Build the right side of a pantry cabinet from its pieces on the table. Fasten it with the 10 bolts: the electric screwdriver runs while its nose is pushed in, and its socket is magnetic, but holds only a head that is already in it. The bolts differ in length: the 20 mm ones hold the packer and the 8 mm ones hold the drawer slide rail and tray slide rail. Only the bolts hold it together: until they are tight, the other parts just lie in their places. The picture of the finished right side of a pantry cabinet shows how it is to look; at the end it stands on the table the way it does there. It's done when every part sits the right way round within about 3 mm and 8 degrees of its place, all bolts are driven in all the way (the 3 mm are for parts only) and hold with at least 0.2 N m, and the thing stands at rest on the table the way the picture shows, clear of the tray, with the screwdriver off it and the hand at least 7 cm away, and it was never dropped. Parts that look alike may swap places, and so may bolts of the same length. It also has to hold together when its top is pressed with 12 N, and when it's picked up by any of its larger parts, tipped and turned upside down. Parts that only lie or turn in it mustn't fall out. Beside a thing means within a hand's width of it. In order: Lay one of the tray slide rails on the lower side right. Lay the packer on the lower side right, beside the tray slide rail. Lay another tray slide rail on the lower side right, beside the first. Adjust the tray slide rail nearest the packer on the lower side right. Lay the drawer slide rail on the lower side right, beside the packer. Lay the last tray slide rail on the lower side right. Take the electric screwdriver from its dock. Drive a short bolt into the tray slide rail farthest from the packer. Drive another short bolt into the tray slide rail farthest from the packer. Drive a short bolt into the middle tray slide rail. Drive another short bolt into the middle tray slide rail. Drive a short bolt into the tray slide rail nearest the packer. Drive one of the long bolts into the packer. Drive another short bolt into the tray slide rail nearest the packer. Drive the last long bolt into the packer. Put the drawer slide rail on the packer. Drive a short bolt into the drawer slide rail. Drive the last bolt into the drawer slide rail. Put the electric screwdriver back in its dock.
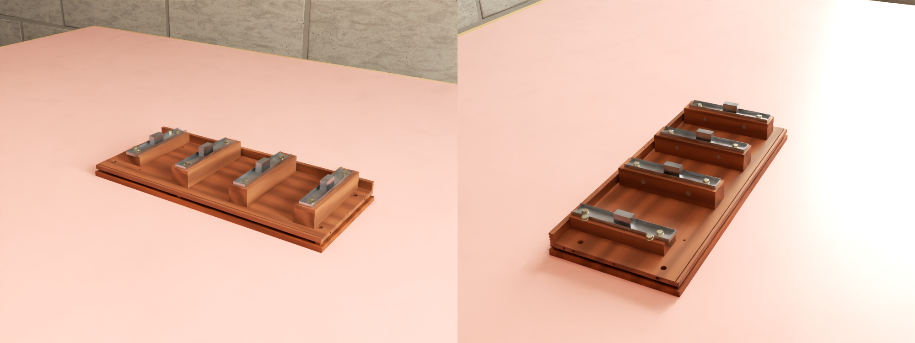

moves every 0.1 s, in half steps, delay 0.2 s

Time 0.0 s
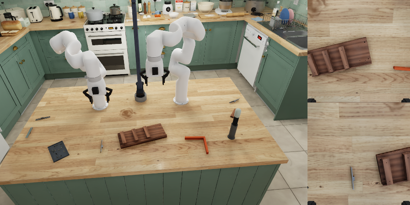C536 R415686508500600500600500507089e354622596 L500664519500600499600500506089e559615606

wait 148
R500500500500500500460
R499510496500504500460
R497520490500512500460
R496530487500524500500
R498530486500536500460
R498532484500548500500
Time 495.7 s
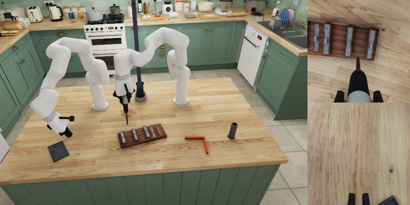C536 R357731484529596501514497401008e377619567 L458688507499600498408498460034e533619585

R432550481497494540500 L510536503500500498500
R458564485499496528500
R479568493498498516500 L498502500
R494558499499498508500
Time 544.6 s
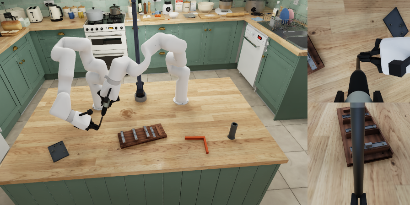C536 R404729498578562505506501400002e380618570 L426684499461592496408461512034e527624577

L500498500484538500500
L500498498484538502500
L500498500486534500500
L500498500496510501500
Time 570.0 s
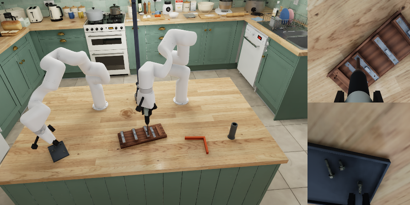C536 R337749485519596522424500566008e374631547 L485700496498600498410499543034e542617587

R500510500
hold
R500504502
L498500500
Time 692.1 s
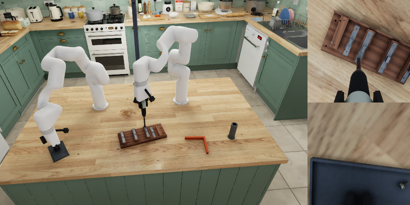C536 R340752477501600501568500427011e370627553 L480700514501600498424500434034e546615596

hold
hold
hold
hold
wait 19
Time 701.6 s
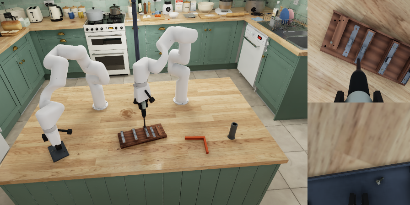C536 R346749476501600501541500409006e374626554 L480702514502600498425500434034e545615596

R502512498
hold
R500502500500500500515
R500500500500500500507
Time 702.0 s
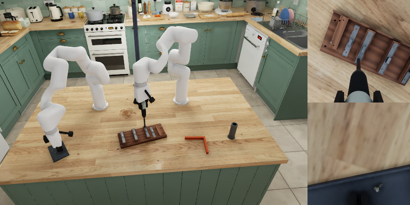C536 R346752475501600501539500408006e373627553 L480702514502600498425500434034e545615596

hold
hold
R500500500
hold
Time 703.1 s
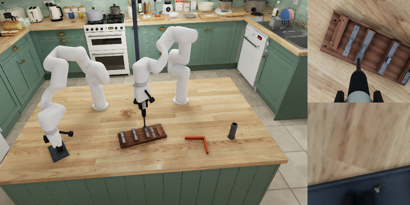C536 R346751475501600501539500408008e374626554 L480702514502600498425500434034e545615596

R485496490498478502500
R485498490498470502500
R481500490498470504500
R483500488498472504500
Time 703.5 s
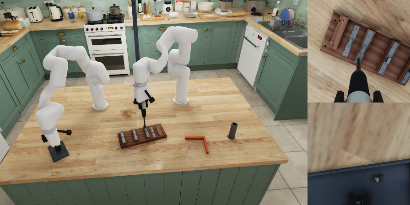C536 R344749474501600500550500413008e372627553 L480702514502600498425500434034e545615596

R485504490500478502500
R485502492500486502500
hold
L502512502
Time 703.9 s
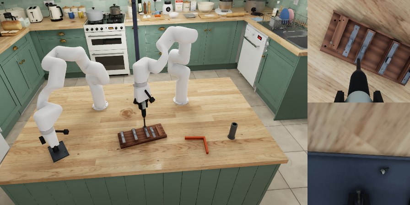C536 R341749472499600499564500423008e371628553 L480702514502600498424500434034e545615596

hold
hold
R498500500 L502510502
hold
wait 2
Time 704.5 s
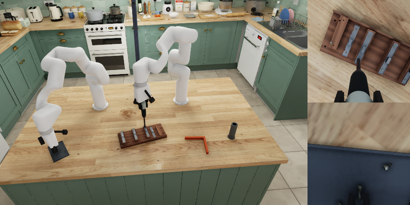C536 R340749471498600499566500425008e371628552 L480702514502600498424500434034e545615596

hold
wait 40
R502504500500502500500
R502508498500506500500
R502512498
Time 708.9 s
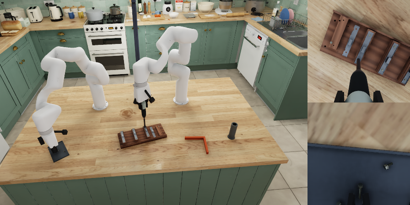C536 R339749471498600499565500424008e371628552 L480702514502600498424500434034e545615596

R500510498
R498506500
R498506500
hold
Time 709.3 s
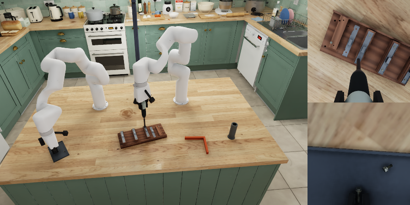C536 R340751471498600499563500423008e370629551 L480702514502600498424500434034e545615596

R500502500
hold
hold
hold
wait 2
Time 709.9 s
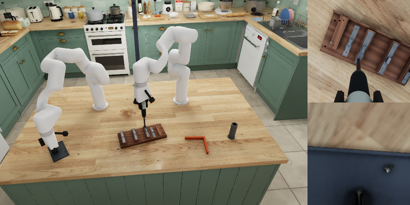C536 R340752471498600499564500423008e370629551 L480702514502600498424500434034e545615596

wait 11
R500500500500500500492
hold
hold
hold
hold
hold
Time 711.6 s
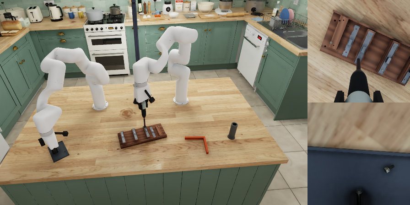C536 R340752471498600499564500423003e370629551 L480702514502600498424500434034e545615596

hold
hold
hold
hold
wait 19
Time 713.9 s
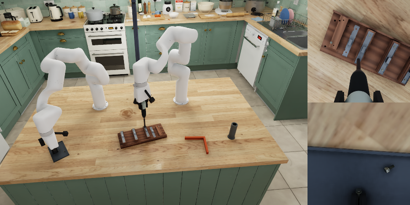C536 R340752471498600499564500423002e370629551 L480702514502600498424500434034e545615596

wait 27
R500486500 L500508500502496498500
R500468500 L497502496502492498500
R506444501500502496500 L489502491505492493500
R515432508505504489500 L480504483510496487500
R532428518511506479500 L471510476514500482500
R553434527516508472500 L466512469519500480500
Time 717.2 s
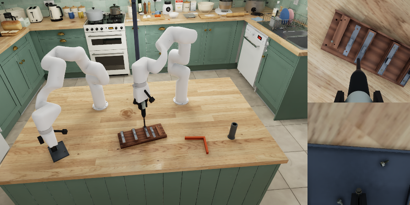C536 R340744471500600499563499422002e372626556 L478701513505600501428505431034e541616590

R578450538521510460500 L464516467521500478500
R597468544524510453500 L464518467519500478500
R607482550529512449500 L466520469517500478500
R615490551529512447500 L469520472514500482500
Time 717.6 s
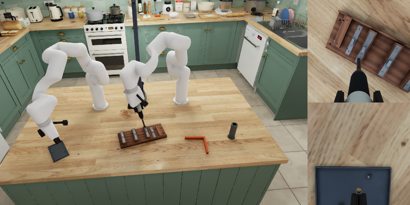C536 R352732477521597509558495418002e373623560 L471702507520597515430525433034e527625573

R613496548531512447500 L476516479512500485500
R607500550532512450500 L484510484509500489500
R609502550532510450500 L489492491
R605504547530510453500 L497472496
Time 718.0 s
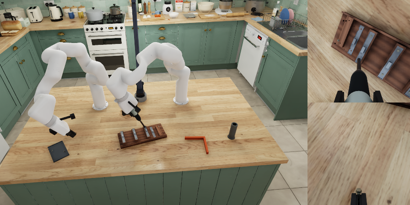C536 R375730487554581523548493413002e371625558 L466705502533591525434542437034e515638561

R588508541527508459500 L492442501498500504500
R569510531522506468500 L485426504495500509500
R542516519515504480500 L467424508490502519500
R529522514 L450430510482500528500
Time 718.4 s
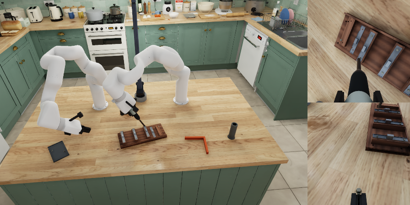C536 R394731496576556534542498409002e368628553 L464698501533591526434541437034e515638562

R525520511502500496500 L433442518475500537500
R529512512 L423450521470500545500
R523506511 L415458522468502550500
L411464521467502552500
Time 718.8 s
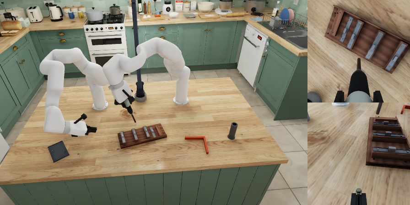C536 R400735499580549535541499409002e367630551 L453685504512598512428517433034e522628571

L411472521470502547500
L413480521473500539500
L425498517480500530500
L442516513487500521500
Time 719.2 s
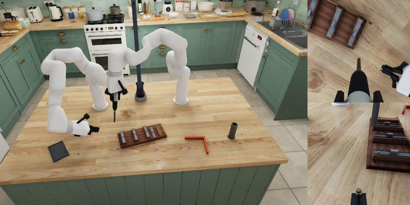C536 R402735500580549535541499409002e368629551 L435678508479597491427479435034e530620583

L469530502493500511500
L484532500
L494522499
L498510500
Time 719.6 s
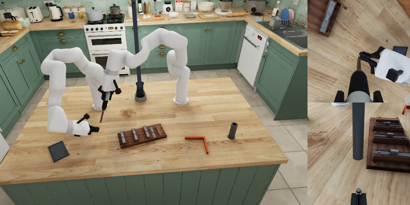C536 R402735500580549535541499409002e368629551 L425682510467593483431464437034e530620584

hold
hold
hold
hold
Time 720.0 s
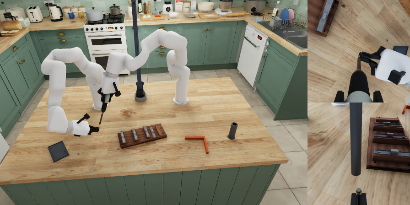C536 R402735500580549535541499409002e368629551 L424684510467593483431464437034e530620583

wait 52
R502496502
R501492504
R501490506
R501490506
R502488502
R504488500
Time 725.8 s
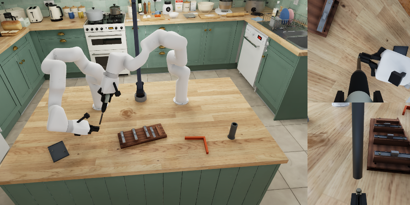C536 R403734501580549535541499409002e369628553 L424684510467593483431464437034e530620583

R504488500
R504488502
R502490500
R502494500
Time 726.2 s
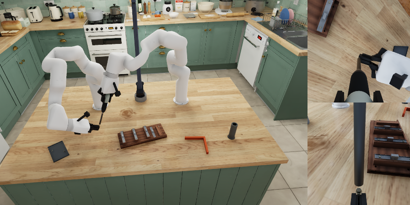C536 R403732501580549535541499409002e370627554 L424684510467593483431464437034e530620583

hold
R502496500
hold
R502498500
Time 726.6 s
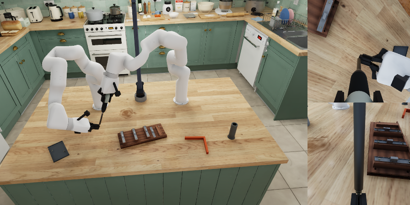C536 R404730501580549535541499409002e370626555 L424684510467593483431464437034e530620583

R500500500
R500500500
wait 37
R502500500
L500500500498504500500
L500500500494516497500
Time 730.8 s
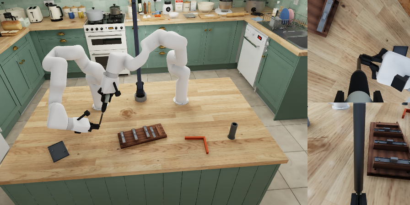C536 R404730501580549535541499409002e370626555 L424684510467593483431464437034e530620583

L500498500488530497500
L500498500487536494500
L498500500487538494500
L498500500487536494500
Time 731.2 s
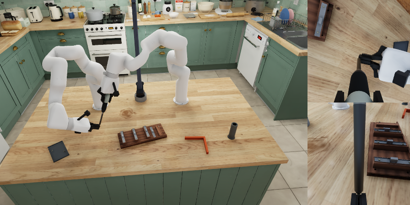C536 R404730501580549535541499409002e370626555 L424684510467593482420463453034e530620584

R500500500 L500500498486538496500
L500500500485538494500
L500500502485538494500
L500500500487536494500
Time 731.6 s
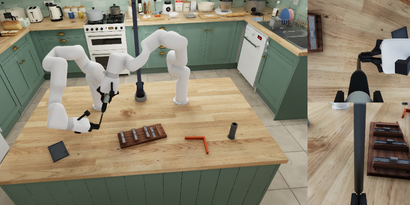C536 R404730501580549535541499409002e370626555 L424684510466592482409463480034e530620583

L500500498486538496500
L498498498487536494500
L498498502485538494500
L500496500485538494500
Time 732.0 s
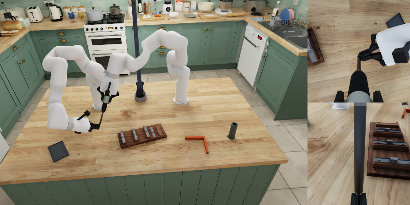C536 R404730501580549535541499409002e370626555 L424685510466592482406467508034e531620583

L502498498486536496500
L500498500487536494500
L500498502485538494500
L500498500487538494500
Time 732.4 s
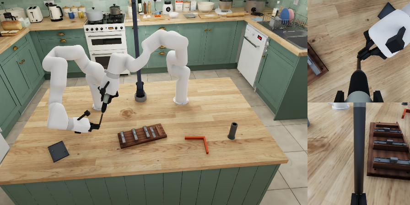C536 R404730501580549535541499409002e370626555 L424685510465592482411473536034e531620583

L500496500490530497500
L498496500498504500500
L498496502505482505500
L498498500507480505500
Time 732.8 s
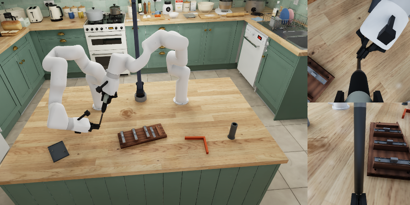C536 R404730501580549535541499409002e370626555 L424685510465592483418479553034e532620583

hold
hold
hold
hold
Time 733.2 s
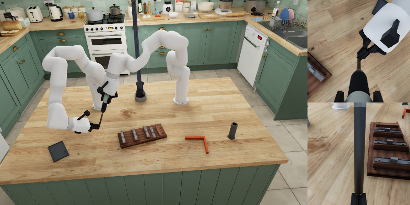C536 R404730501580549535541499409002e370626555 L423685510465592483414476545034e531620583

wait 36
R500500500500500500514
R500500500500500500503
hold
hold
hold
hold
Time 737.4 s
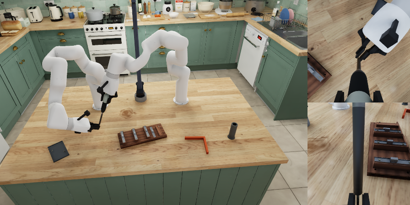C536 R404730501580549535541499409008e370626555 L423685510464592483414475545034e531620583

R496502500 L502494500
R487502494 L504480500
R479500491 L510466499
R483494492501502504500 L526458499500500498500
R494488497500504512500 L548464500501500494500
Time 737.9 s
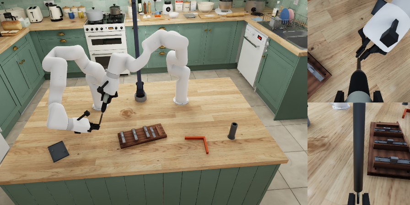C536 R402731501580549535541499409008e369627554 L424683510464592483414475545034e532620584

R502484500501508524500 L573478495503500492500
R502484502502512534500 L594490490505500489500
R504486502502518545500 L606504487508500487500
R502486500501522553500 L608506491506500487500
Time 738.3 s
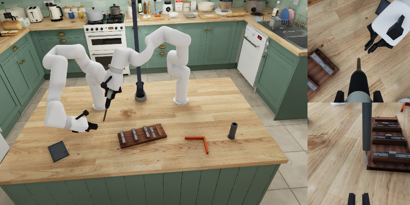C536 R401728500575558532536505407008e374623561 L435676509468593484414478545034e538617589

R502486500501526557500 L608510489506500487500
R500486500499528558500 L608514487506498487500
R500486500495530558500 L604514489506498487500
R500484500491532557500 L602512493506500487500
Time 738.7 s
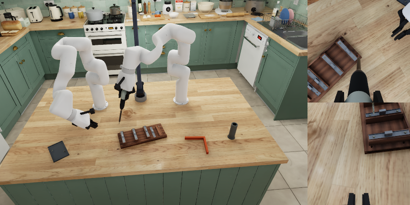C536 R401725500554581523517516403008e384616576 L457678507477596487412485544034e544616595

R500484500489532555500 L604510493506500487500
R502484500488532551500 L606512491508500487500
R502482500487528543500 L604512489506500487500
R502482502490522535500 L605516485506500487500
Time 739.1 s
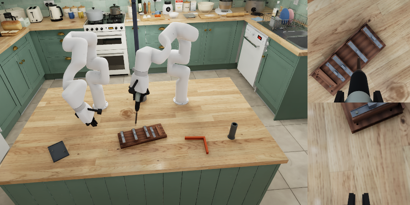C536 R401722500522597509488512401008e391615591 L479681505486599491410491543034e548615600

R502484500491516523500 L603526485506500487500
R502486500494510513500 L594534488505500489500
R500492500497504506500 L571542493505500491500
L549544496503500492500
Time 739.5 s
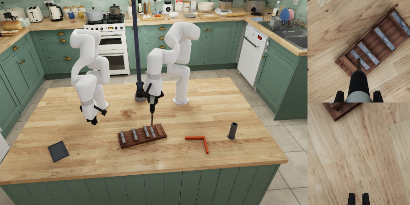C536 R402719500502600500472500404008e394616598 L500686503495600496410498543034e550615602

L522540499
L506530499
hold
hold
